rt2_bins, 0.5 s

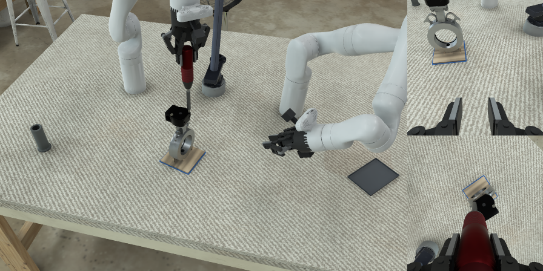R 387 1 414, 2 1 -100, 63 -78 1, 35. L 428 274 177, -34 -73 -59, -91 41 0, 30. Camera 1250 253 989, -69 -16 -70, -23 97 0

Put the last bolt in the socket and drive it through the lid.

0 128 128 125 128 128 128 182 128 128 128 128 128 128 165
